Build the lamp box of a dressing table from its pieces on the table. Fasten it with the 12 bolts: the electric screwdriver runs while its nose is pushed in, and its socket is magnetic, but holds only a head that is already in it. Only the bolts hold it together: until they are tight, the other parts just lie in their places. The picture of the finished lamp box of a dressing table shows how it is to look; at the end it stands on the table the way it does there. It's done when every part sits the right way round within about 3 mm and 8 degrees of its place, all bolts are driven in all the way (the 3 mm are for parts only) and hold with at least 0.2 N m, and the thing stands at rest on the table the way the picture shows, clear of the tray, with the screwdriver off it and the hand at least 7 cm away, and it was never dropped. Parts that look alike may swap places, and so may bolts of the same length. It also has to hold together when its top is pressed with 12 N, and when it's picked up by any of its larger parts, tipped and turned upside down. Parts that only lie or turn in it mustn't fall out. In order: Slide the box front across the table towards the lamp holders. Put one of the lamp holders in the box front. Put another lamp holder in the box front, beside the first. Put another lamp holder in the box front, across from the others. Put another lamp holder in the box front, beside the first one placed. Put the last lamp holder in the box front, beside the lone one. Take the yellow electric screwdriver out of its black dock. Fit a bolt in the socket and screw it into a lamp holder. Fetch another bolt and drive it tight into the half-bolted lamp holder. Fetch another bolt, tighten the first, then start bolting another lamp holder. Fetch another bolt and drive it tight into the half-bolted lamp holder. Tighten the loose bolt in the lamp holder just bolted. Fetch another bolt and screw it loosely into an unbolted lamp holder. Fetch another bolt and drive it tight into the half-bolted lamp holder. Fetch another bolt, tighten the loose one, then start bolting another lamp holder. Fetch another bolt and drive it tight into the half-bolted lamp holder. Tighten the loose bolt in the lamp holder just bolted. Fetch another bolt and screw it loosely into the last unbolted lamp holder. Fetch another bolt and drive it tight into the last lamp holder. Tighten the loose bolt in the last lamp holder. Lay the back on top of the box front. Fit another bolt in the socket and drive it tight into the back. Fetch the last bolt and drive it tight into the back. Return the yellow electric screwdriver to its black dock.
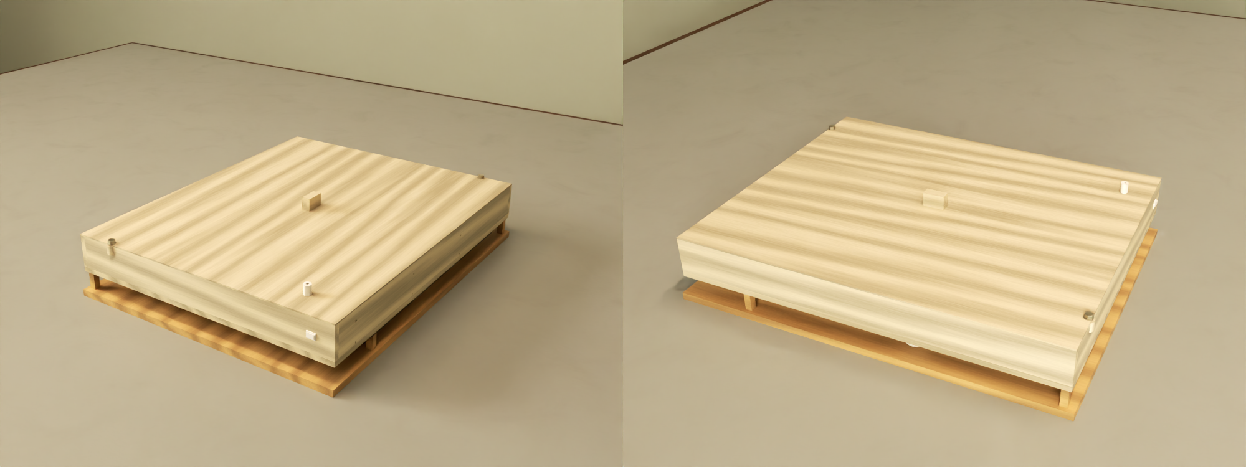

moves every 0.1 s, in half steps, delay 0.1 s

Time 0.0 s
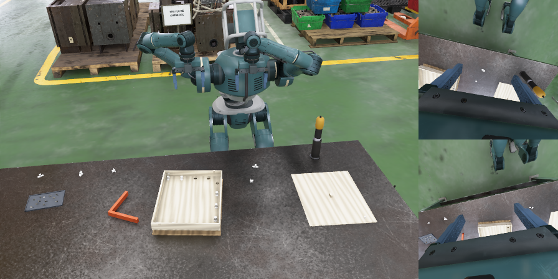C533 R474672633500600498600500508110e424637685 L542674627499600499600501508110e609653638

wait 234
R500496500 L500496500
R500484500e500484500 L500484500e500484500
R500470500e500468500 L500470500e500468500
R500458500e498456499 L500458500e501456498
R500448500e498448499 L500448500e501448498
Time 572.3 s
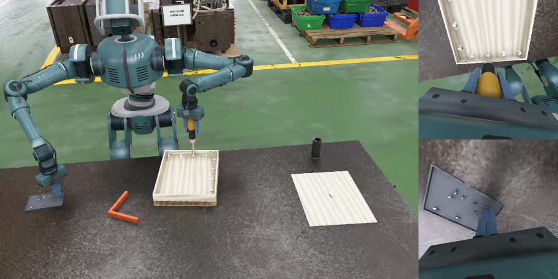C533 R333751547502600499557500582000e298655598 L476714603500600501406500534036e536656648

hold
hold
hold
hold
hold
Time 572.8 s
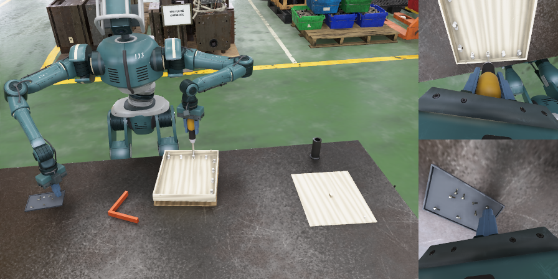C533 R333752547502600498557500582000e298655598 L476714603500600501406500534036e536656648

hold
hold
hold
hold
hold
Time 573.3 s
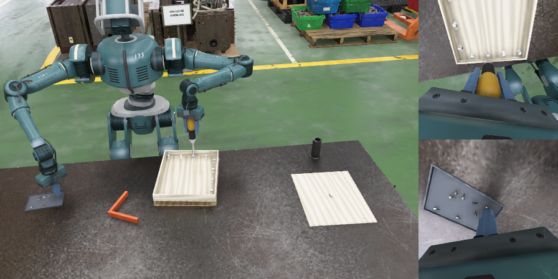C533 R333752547502600498557500582000e298655598 L476714603500600501406500534036e536656648

hold
R496510503502500501514
R496510503502500501509
hold
hold
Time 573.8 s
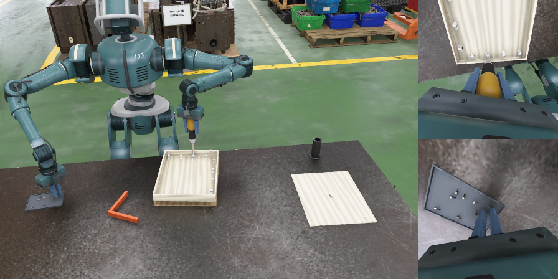C533 R333752547502600499557500582008e298655598 L476714603500600501406500534036e536656648

hold
R498508504
R498506504
R498492504
R498474504 L500506500
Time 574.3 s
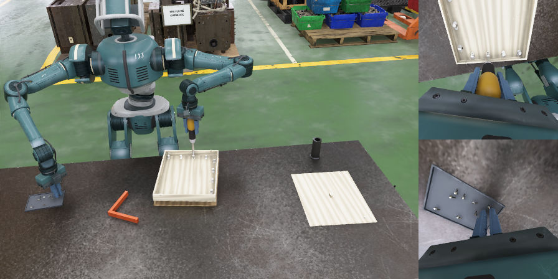C533 R333751548502600499557500582008e298655598 L476714603500600501406500534036e536656648

R500464500
R502466501
R502478501
hold
hold
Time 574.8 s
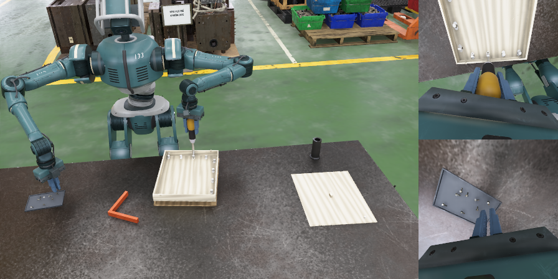C533 R333744548502600499557500582008e295651600 L476714603501600501406500534036e536656648

hold
hold
hold
hold
hold
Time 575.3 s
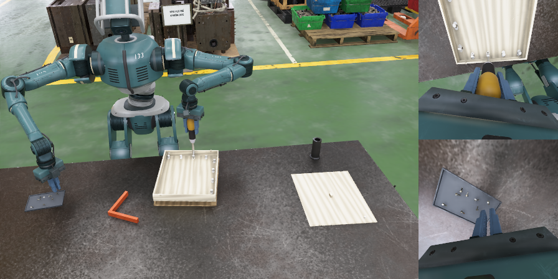C533 R333744548502600499557500582008e295651600 L476714603501600501406500534036e536656648

hold
hold
hold
hold
hold
